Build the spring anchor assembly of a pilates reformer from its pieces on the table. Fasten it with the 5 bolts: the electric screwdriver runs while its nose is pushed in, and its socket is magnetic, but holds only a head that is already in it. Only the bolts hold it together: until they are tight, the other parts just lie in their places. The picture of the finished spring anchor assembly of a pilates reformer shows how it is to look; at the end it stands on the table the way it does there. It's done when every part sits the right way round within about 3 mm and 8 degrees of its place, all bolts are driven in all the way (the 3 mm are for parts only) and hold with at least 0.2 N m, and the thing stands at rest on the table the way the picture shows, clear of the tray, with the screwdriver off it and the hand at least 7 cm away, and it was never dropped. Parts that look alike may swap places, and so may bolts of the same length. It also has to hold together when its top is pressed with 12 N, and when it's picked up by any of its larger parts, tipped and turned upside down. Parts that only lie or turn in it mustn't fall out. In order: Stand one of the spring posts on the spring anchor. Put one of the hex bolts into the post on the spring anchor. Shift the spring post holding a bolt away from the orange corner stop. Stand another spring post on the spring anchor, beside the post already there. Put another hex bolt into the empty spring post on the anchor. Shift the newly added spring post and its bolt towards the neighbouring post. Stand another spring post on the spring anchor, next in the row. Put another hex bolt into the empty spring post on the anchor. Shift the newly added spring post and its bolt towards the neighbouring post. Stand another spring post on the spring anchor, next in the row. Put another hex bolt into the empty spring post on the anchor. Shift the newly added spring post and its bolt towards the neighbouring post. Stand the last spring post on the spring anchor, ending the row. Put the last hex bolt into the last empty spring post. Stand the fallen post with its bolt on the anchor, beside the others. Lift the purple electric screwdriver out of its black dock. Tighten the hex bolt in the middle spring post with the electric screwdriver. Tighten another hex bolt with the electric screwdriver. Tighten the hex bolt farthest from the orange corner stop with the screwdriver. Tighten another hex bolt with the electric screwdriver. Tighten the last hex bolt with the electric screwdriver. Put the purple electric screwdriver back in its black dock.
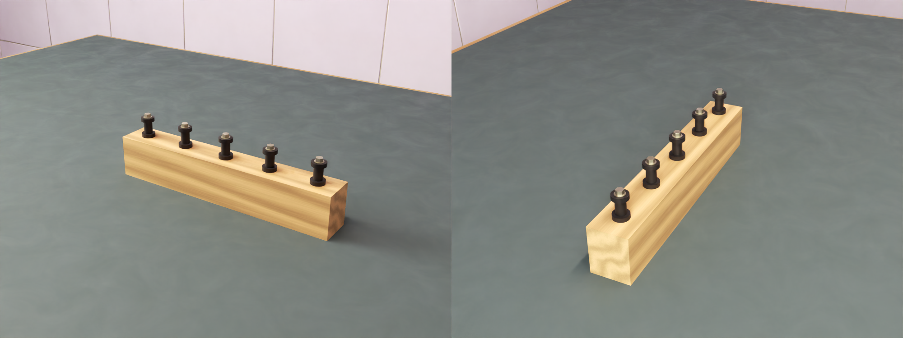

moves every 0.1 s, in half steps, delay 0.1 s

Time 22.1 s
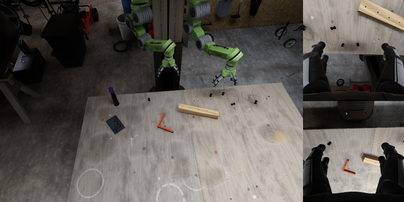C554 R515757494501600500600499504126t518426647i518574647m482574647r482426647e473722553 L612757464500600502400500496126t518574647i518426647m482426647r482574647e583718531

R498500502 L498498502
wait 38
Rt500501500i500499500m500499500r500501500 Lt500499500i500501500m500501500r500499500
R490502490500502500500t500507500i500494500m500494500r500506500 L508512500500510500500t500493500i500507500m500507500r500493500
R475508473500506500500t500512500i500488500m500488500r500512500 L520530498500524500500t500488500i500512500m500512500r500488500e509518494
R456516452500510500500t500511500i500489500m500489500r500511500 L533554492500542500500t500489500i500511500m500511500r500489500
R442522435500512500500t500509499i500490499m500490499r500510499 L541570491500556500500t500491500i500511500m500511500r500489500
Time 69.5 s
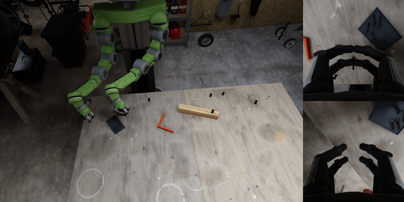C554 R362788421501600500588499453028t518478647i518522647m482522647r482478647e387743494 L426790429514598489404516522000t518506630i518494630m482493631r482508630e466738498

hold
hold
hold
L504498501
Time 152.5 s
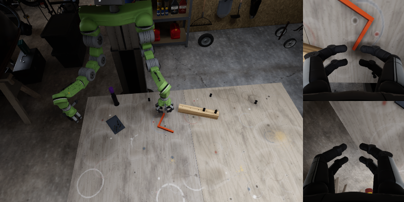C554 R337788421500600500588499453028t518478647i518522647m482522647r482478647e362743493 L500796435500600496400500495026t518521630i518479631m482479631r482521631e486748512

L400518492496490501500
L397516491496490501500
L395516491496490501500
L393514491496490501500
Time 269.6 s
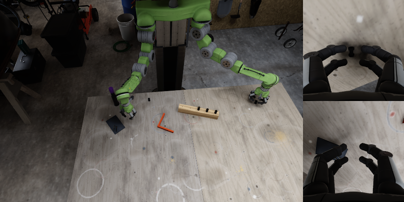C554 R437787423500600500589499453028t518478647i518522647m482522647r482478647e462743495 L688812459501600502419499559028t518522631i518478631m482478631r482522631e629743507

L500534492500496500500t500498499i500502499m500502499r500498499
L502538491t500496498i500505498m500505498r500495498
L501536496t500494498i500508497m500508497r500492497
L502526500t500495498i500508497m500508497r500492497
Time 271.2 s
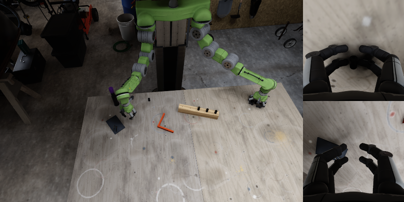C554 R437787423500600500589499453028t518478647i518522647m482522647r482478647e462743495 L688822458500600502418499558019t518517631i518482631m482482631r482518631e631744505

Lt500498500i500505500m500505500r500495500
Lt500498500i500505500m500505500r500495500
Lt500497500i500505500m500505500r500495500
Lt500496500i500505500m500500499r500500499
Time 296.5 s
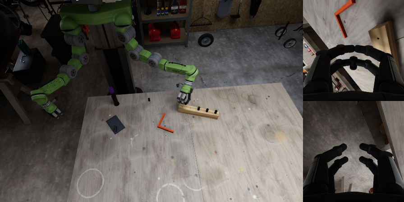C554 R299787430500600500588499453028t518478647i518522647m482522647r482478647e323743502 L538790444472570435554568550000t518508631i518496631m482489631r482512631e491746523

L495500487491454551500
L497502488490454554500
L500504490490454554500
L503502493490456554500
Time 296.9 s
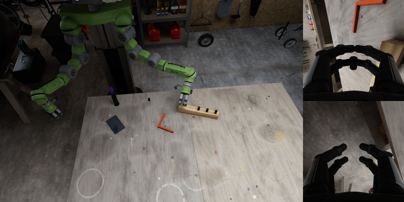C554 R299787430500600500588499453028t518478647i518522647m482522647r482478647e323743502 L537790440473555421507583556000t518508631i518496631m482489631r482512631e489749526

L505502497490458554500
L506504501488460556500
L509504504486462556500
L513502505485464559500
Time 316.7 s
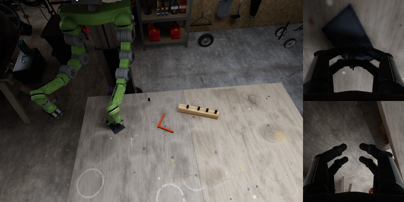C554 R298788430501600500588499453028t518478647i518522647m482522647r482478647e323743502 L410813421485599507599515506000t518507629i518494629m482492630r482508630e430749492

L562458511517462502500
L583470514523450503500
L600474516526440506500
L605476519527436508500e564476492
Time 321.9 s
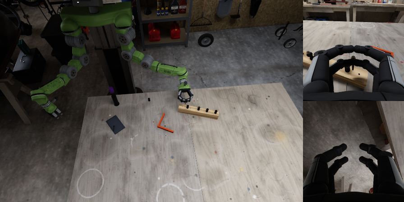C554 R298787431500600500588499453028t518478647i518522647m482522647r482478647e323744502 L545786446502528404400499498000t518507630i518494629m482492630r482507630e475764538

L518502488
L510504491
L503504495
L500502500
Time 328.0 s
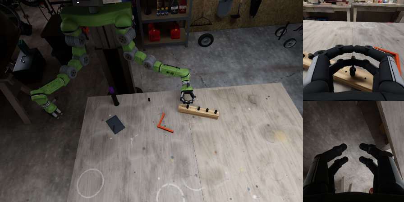C554 R299787430500600500588499453028t518478647i518522647m482522647r482478647e323744502 L549788443502528404400499498000t518507630i518494629m482492630r482507630e479762536

L500502498
L500504500
L500504500
L498502498
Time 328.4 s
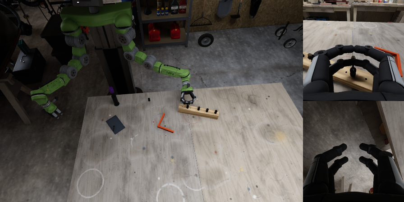C554 R299787430500600500588499453028t518478647i518522647m482522647r482478647e323744502 L549789443502528404400499498000t518507630i518494629m482492630r482507630e480762535

L498502498
hold
L498500502
hold
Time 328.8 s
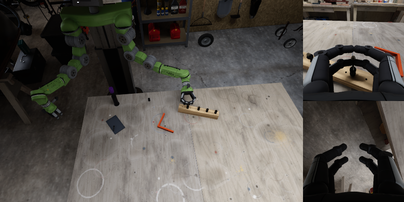C554 R299787430500600500588499453028t518478647i518522647m482522647r482478647e323744502 L549789442502528404400499498000t518507630i518494629m482492630r482507630e480763535

hold
hold
hold
L498500502
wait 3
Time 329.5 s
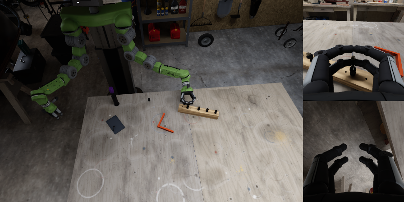C554 R299787430500600500588499453028t518478647i518522647m482522647r482478647e323744502 L549790442502528404400499498000t518507630i518494629m482492630r482507630e480763535

hold
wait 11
L499498506492500500500
L498498511484500500500
L499500513477500499500
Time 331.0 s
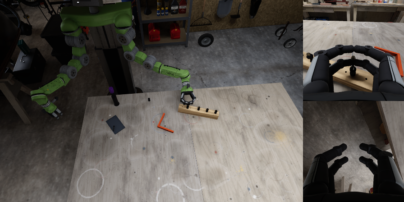C554 R298787430500600500588499453028t518478647i518522647m482522647r482478647e323744502 L549789443502526403400499498000t518507630i518494629m482492630r482507630e480763536

L498500511477500499500
L498502511477500499500
L498504511477500499500
L498510509482500500500
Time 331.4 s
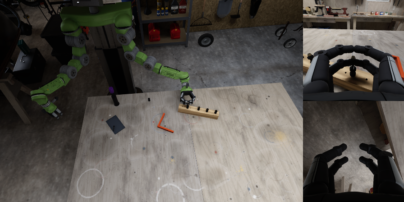C554 R299787431500600500588499453028t518478647i518522647m482522647r482478647e323744502 L549789444502511401400499498000t518507630i518494629m482492630r482507630e480767537

L499514506487498499500
L499514504494500499500
L497514503
L498506500498500500500
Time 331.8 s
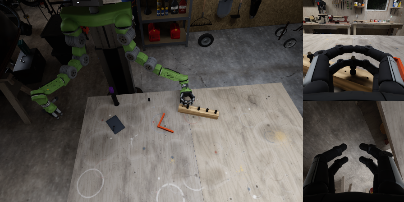C554 R299787430500600500588499453028t518478647i518522647m482522647r482478647e323744502 L549792446502502400400499498000t518507630i518494629m482492630r482507630e481769537

hold
Lt500501499i500500499m500501498r500499498
Lt500508502i500493501m500494500r500506500
Lt500512503i500487502m500489501r500511501
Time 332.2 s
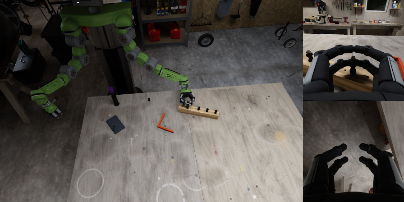C554 R299787430500600500588499453028t518478647i518522647m482522647r482478647e323744502 L549793445502501400400499498000t518507629i518494629m482492630r482507630e482769537

Lt500510501m500489501r500512501
Li500492501
Lt500502499
Lr500501500
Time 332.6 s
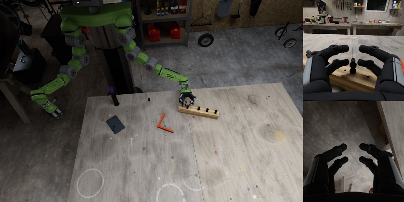C554 R299787430500600500588499453028t518478647i518522647m482522647r482478647e323744502 L549793445502501400400499498021t518519631i518482631m482482631r482518630e482769537

hold
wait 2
L498504500
L498512498
L499520496502500500500
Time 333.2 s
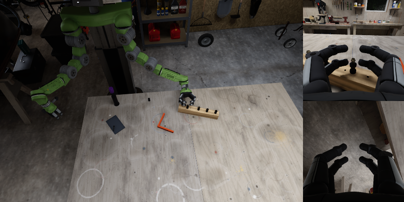C554 R299787430500600500588499453028t518478647i518522647m482522647r482478647e323744502 L549794445502501400400499498023t518520631i518481631m482481630r482520630e482769536

L499522494
L499520494
L499512496
L500506500
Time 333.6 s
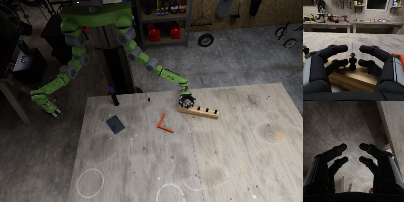C554 R299787430500600500588499453028t518478647i518522647m482522647r482478647e323744502 L549798444502502400400499498023t518520631i518481631m482481630r482520630e483769535

hold
L498498502
hold
hold
hold
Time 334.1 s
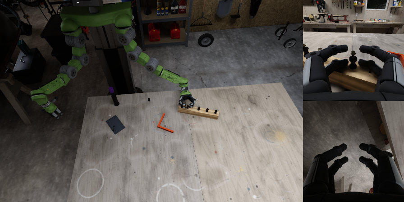C554 R299787430500600500588499453028t518478647i518522647m482522647r482478647e323744502 L549799444502502400400499498023t518520631i518481631m482481630r482520630e484769535

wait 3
L498496502
L498494502t500498500i500502500m500502500r500499500
Lt500494500i500505500m500505500r500495500
Li500505500
L498498502i500506500m500505500r500495500
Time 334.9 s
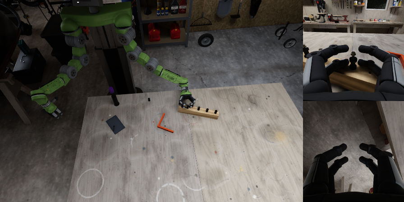C554 R299787430500600500588499453028t518478647i518522647m482522647r482478647e323744502 L549799444502502400400499498016t518516631i518483631m482484631r482517630e484769535

Lt500497500i500505500m500505500r500495500
hold
Lt500501500i500502499m500501500r500499500
Lt500501499i500502499m500501499r500499499
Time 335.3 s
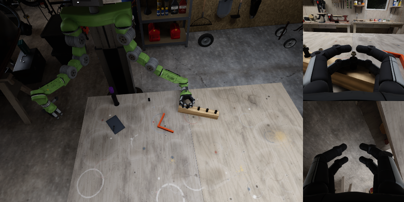C554 R299787430500600500588499453028t518478647i518522647m482522647r482478647e323744502 L549799444502502400400499498008t518512631i518489631m482488631r482513631e484769535

Li500501499
Lt500499499i500502499m500503499r500497499
Lt500499500
L500494502
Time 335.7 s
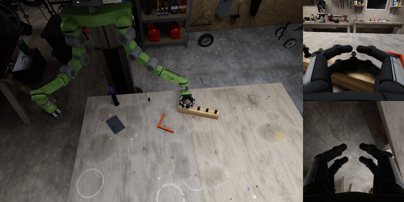C554 R299787430500600500588499453028t518478647i518522647m482522647r482478647e323744502 L549799444502502400400499498007t518513630i518490630m482488630r482513630e484769535

L500488502
L500482502
L501478504
L505476503
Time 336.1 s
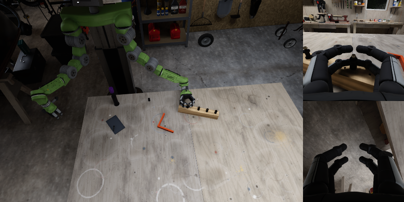C554 R299787430500600500588499453028t518478647i518522647m482522647r482478647e323744502 L549797444502502400400499498005t518512630i518491630m482488631r482512631e483769535

L510478500
L518484498
L520492498
L518496498
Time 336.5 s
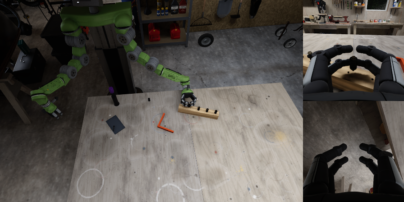C554 R298787431500600500588499453028t518478647i518522647m482522647r482478647e323744502 L552793444502502400400499498005t518512630i518491630m482488631r482512631e485768535

L515496501
hold
hold
hold
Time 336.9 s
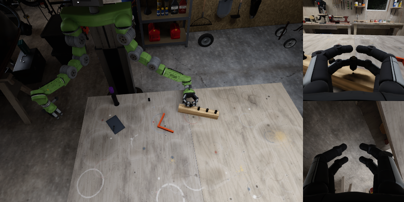C554 R299787430500600500588499453028t518478647i518522647m482522647r482478647e323744502 L555793443502502400400499498005t518512630i518491630m482488631r482512631e488766534

L498498500
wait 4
L498498502
L498504500
L500510498
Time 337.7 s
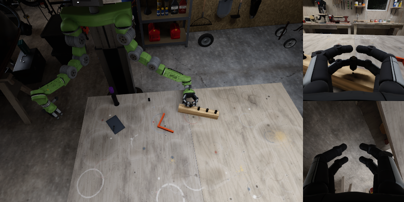C554 R299787430500600500588499453028t518478647i518522647m482522647r482478647e323744502 L554793443502502400400499498005t518512630i518491630m482488631r482512631e488766534

L500514498
L500514502
L498516502
L498512502
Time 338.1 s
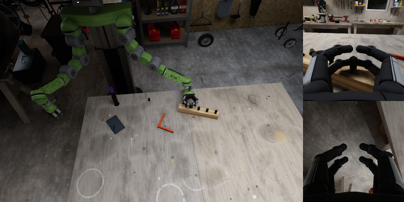C554 R299787430500600500588499453028t518478647i518522647m482522647r482478647e323744502 L555797443502502400400499498005t518512630i518491630m482488631r482512631e490766533

L498508502
L498504502
L500500500i500499500m500501499r500499499
L498500500t500502501i500496501m500498500r500501500
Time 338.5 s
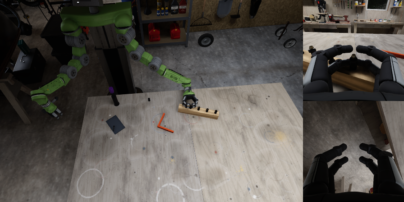C554 R299787430500600500588499453028t518478647i518522647m482522647r482478647e323744502 L555799443502502400400499498005t518512630i518491630m482488631r482512631e491766533

Lt500503501i500494501m500496500r500503500
Li500494501r500503500
L498498502t500502500
hold
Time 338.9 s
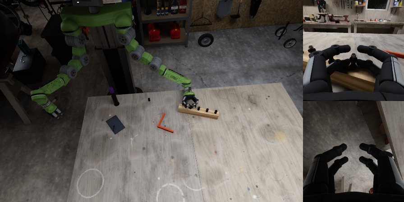C554 R299787430500600500588499453028t518478647i518522647m482522647r482478647e323744502 L555799443502502400400499498014t518515631i518485631m482485631r482515631e491766533

hold
hold
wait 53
L497496507
L496488526
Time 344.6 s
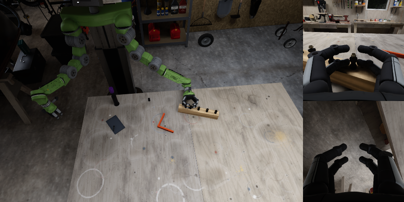C554 R299787430500600500588499453028t518478647i518522647m482522647r482478647e323744502 L555799443502502400400499498016t518516631i518484631m482484631r482516631e491766533

L496476538
L495448524
L490430494501504496500e484486504
L465442465511520483500
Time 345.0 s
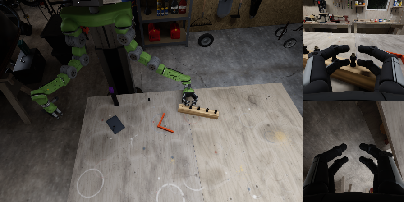C554 R299787431500600500588499453028t518478647i518522647m482522647r482478647e323744502 L554794448503502400400499497016t518516631i518484631m482484631r482516631e487767536

L441470450520534469500
L427488457525544457500
L424490474527548455500
L426492492530550452500
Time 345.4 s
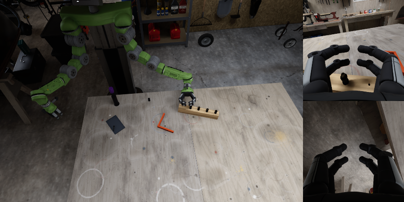C554 R299788430500600500588499453028t518478647i518522647m482522647r482478647e323743502 L544787440484515402403517518016t518516631i518484631m482484631r482516631e487762532

L432494507533550454500
L445492519536550453500
L457492528538548452500
L472494537540544452500
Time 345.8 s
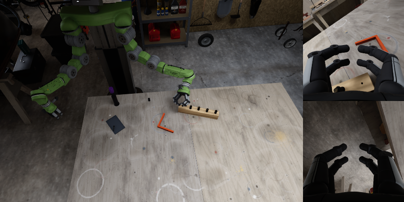C554 R299787431500600500588499453028t518478647i518522647m482522647r482478647e323743502 L530787441463544418425537554016t518516631i518484631m482484631r482516631e487757528

L484496547540542452500
L499494558543540453500
L508494564547538452500
L520494571549534452500
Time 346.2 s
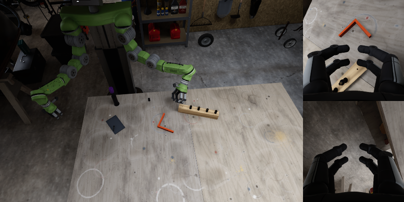C554 R299787430500600500588499453028t518478647i518522647m482522647r482478647e323743502 L527788451464576446458538583016t518516631i518484631m482484631r482516631e487750524

L527494576551530452500
L532494579549526454500
L531494575544520459500
L526496562536514469500e481494496
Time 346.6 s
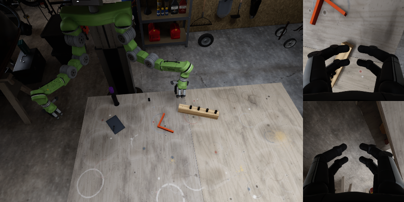C554 R299787430500600500588499453028t518478647i518522647m482522647r482478647e323743502 L534788467485597482487516598016t518516631i518484631m482484631r482516631e484746521

L518498545526510478500
L510498524514506489500
hold
hold
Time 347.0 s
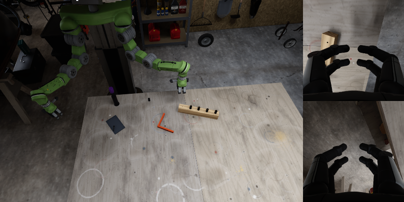C554 R298788431500600500588499453028t518478647i518522647m482522647r482478647e323743502 L538787477501600500496500600016t518516631i518484631m482484631r482516631e481746521

L498500502
hold
hold
B500506500
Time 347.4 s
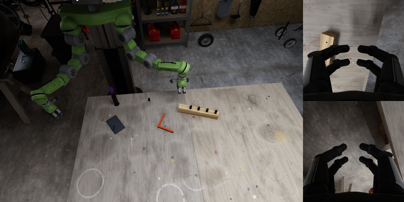C554 R299787430500600500588499453028t518478647i518522647m482522647r482478647e323743502 L539787477501600501496499600016t518516631i518484631m482484631r482516631e481746521

B500515500
B500527500
L507504503500500500500 B500538501
B501548501
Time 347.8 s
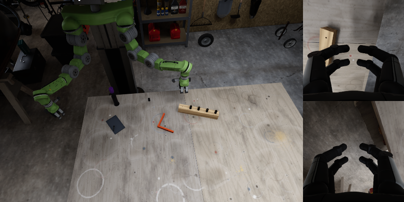C554 R305788431501600500588499453028t518478647i518522647m482522647r482478647e329743503 L545786477502600501496499600016t518516631i518484631m482484631r482516631e487746521

B501555501
B501560501
B500562501
B500563501
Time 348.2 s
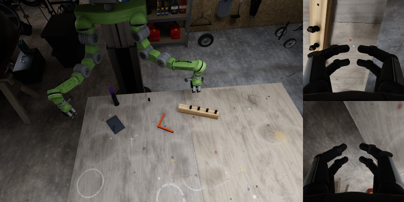C554 R329788430500600500588499453028t518478647i518522647m482522647r482478647e351743502 L569787478502600501496499600016t518516631i518484631m482484631r482516631e508746522

L498498502 B500561501
B501557501
B501551500
B501543500
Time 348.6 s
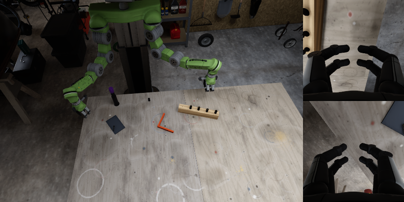C554 R355787431500600499588500453028t518478647i518522647m482522647r482478647e376743503 L594787479501600501495499600016t518516631i518484631m482484631r482516631e533746522

B500534500
B500522501
B500511501
hold
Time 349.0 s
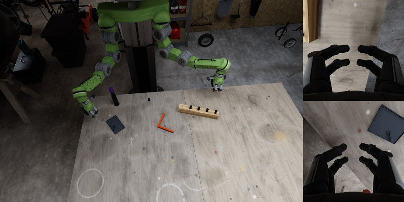C554 R367787431500600500588500453028t518478647i518522647m482522647r482478647e390743503 L607788479501600501495499600016t518516631i518484631m482484631r482516631e548746523

hold
hold
hold
hold
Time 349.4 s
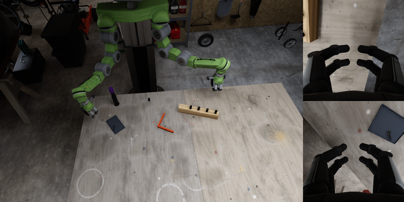C554 R366788431501600500588499453028t518478647i518522647m482522647r482478647e391743503 L606787479502600501495499600016t518516631i518484631m482484631r482516631e549746523

hold
hold
hold
hold
